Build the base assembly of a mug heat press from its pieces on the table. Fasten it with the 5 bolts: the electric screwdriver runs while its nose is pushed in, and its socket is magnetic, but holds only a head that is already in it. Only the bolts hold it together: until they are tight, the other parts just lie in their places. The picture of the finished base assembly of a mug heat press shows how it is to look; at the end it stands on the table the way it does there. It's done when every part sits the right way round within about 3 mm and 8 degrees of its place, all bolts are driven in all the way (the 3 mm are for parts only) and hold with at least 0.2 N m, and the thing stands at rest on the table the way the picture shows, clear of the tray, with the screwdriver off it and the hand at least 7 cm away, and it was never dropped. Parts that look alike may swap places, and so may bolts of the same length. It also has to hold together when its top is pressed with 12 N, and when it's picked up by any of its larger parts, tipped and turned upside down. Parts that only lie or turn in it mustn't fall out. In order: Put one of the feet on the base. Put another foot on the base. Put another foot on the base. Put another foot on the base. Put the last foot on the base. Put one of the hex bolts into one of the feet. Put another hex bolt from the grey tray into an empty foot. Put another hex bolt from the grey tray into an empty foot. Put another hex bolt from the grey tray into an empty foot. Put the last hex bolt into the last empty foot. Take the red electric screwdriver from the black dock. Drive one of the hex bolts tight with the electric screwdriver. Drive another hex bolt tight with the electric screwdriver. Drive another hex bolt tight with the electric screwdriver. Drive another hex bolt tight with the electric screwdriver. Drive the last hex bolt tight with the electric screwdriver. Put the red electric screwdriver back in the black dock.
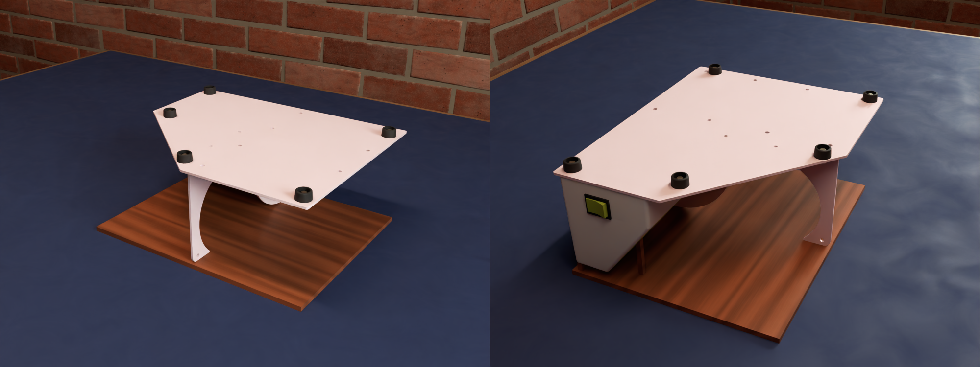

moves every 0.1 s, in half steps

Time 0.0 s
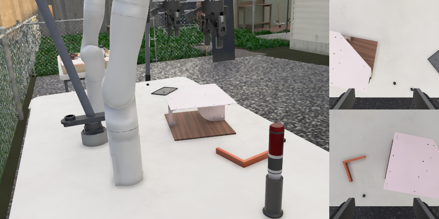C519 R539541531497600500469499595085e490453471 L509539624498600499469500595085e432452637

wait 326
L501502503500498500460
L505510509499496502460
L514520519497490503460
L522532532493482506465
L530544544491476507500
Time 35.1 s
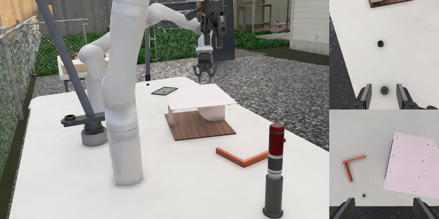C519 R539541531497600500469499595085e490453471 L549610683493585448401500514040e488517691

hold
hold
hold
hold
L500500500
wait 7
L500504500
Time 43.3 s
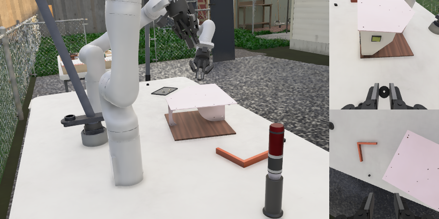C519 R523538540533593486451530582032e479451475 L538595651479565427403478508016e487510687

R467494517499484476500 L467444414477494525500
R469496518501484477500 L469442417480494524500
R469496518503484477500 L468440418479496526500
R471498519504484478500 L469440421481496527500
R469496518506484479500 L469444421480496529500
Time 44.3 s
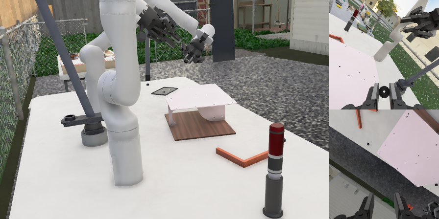C519 R507537550571570510445546570032e472450474 L520561605464519409426434516016e487500679

R470498516512482481500 L466438424483496532500
R472500517513482484500 L466442424484496535500
R472500517514482486500 L466442424484496535500
R471498519517482485500 L469442427484496535500
R471498519517484485500 L473446431487496533500
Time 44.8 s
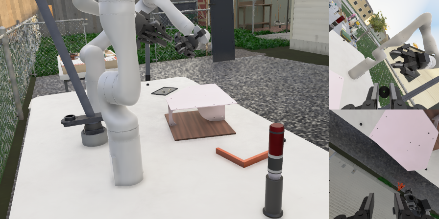C519 R499537555577556530441546566032e471450474 L511544584465494407449417524016e486496674

R474500516515484489500 L478454437488498530500
R480500513513486490500 L482462448490498524500
R485500511507490492500 L488472465493498519500
R491502507504494495500 L493482480496498511500
L496492490
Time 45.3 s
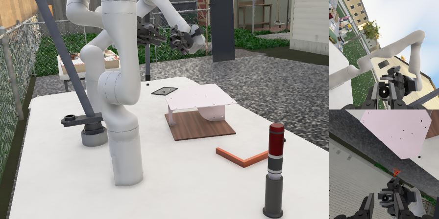C519 R495537558578546543438545564032e473451480 L507535572469480407467411530016e487494671

hold
hold
hold
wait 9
R504500506
R509498510
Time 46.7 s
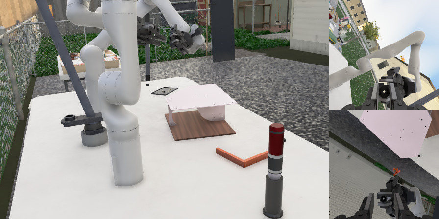C519 R495537559578546543438545564032e473451480 L507535572469480407467411531016e487493671

R518498516
R522498520
R525500523
R525500523
R522500520
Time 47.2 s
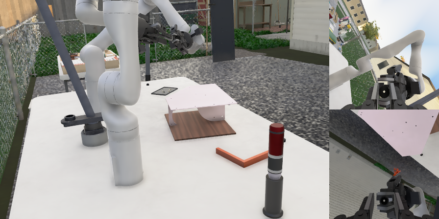C519 R501537565578546543438545564032e474451481 L507535572469480407467411531016e487493671

R514498514
R510498508
hold
R501500503
hold
R500500500502500501468
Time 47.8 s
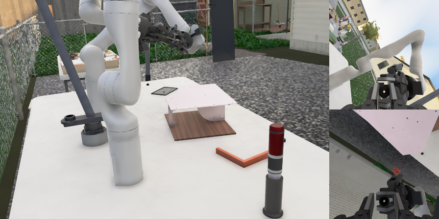C519 R503536566578546543438545564032e475451482 L507535572469480407467411531016e487493671

hold
hold
hold
hold
hold
hold
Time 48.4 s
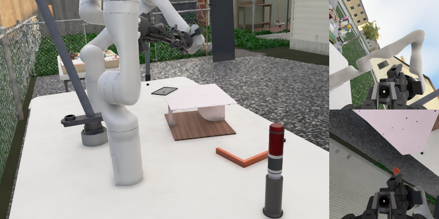C519 R503536566578546544438544565015e475451481 L507535572469480407467411531016e487493671

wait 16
L500500500499500502516
hold
L500500500500500500500
hold
hold
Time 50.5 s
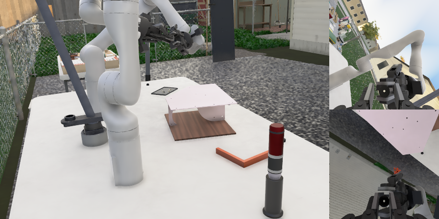C519 R503536566578545544438544565015e475451481 L507535572469479407467411531032e487494671

R498500499 L503500503e502498494
L508500507
R498500495499502502500 L515498512
R499500491499506504500 L520500519502500501500
R507498488499512508500 L524502527506498500500
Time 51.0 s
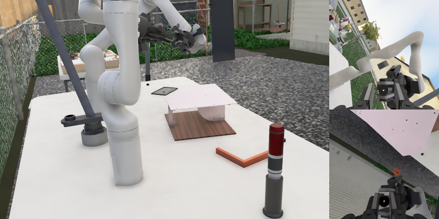C519 R503536565578547542438544566015e475451481 L509534574469480407467410530032e487494671

R515498484497516514500 L524504531513498501508
R522496483494522519500 L523506533520496499500
R526496482495526524500 L521508534524496499500
R529496481497528525500 L518510537528496500500
R530496484497528525500 L518510537530496501500
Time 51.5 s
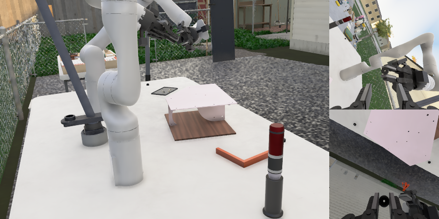C519 R508536560575561524446536576015e474450477 L515536583472497404467407512040e482487670

R530498484495530524500 L518512535530494499500
R531502482497530525500 L518514535530494499500
R532506480499530523500 L518516535530494499500
R531510482499528523500 L518520537530494499500
R529514481499530523500 L518524537530492499500
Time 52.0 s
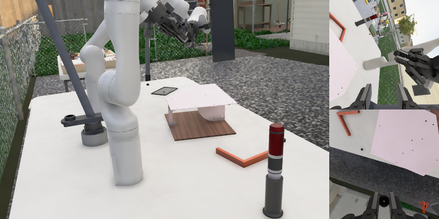C519 R516536556563577504461527588015e478451479 L520541593478524406467407484040e475479666

R526514482501530524500 L518526537529490498500
R526516482504530523500 L516528534529490498500
R528516483504528523500 L518530535529490498500
R528518483504528523500 L516528536529490497500
R530518484504530523500 L514528540529488497500
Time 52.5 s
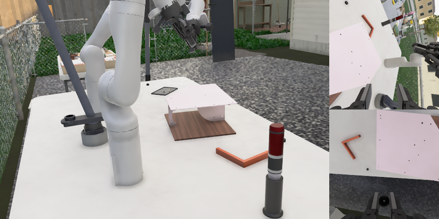C519 R523540551544589492482518597015e484452482 L525548602487549414468415457040e470473662

R527518485506530524500 L515528538529486497500
R527520485506530522500 L517532539529486498500
R527520485508528523500 L518532537527486496500
R528522483508528523500 L517532539527486496500
R528522483509530521500 L517534539527484496500
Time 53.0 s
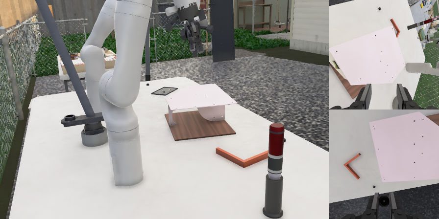C519 R530545547522597489506510599015e492454482 L529557612499569427473430434040e464467656

R526524484509530521500 L517536539528484494500
R527524485511530522500 L517536539526484493500
R527524485512530520500 L519536540526484493500
R529526486512530520500 L519540540526482493500
R527530487513528520500e538512481 L518538535525482491500
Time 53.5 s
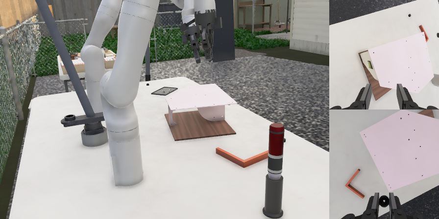C519 R537552544501600495532504594015e500456480 L535567623512584446481449416040e460463650

R529534488514528519500 L517540539525482491500
R527532487514530519500 L516540541523482490500
R527532485514530519500 L514542540523482490500
R530532484517530517500 L514542540523482490500
R529536486517530517500 L516542536524482488500
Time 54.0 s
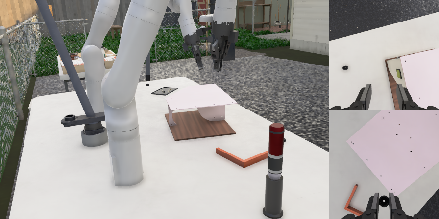C519 R545560540484598511557500582015e510460474 L539579633527591468492469405040e457461645

R527540485518530516500 L519548540522480487500
R526546484518528516500 L519552538520480487500
R527546485518530514500 L518554537521480485500
R527546487518530514500 L516554534521482485500e525508475
R529544488519528512500 L516554534521482485500
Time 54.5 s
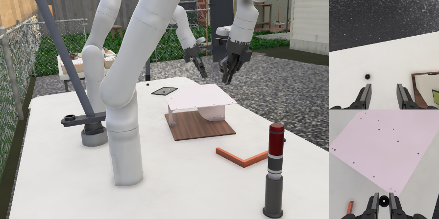C519 R553572537477592532577498563015e518464465 L545593644542590491507487401040e461462641

R525546491517524511500 L515556534520482487500
R520548493515522510500 L510558528517486490500
R513544499512518509500 L509554521512490492500
R508540501507512505500 L506550513507492494500
R502530505 L502540505504496495500
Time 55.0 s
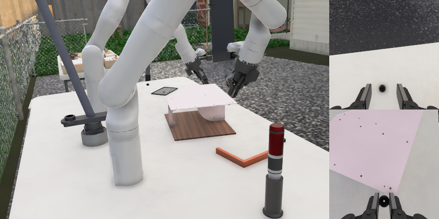C519 R558583536476585546587498549015e527471457 L548606651550587507517499402040e471468642

R499522504 L501528503
R499510504500500500500 L500516500
hold
R500502500 L500502500
hold
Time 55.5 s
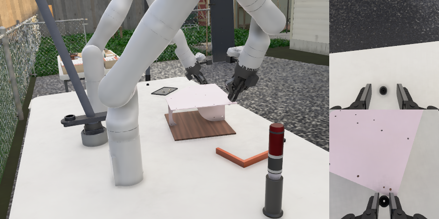C519 R558587536476585547588498548015e529472457 L548611651551586509518500402040e474471645

hold
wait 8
R499500502
R494502509
R491504518498500499500
R487506523
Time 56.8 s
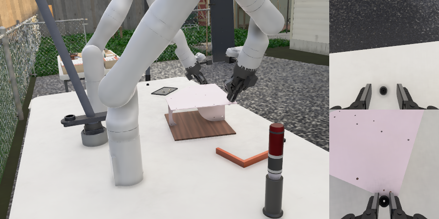C519 R557587538476585547588499548015e529472459 L548611651551586509518500402040e474471645

R487506521496500499500
R493506512
R497504507
hold
hold
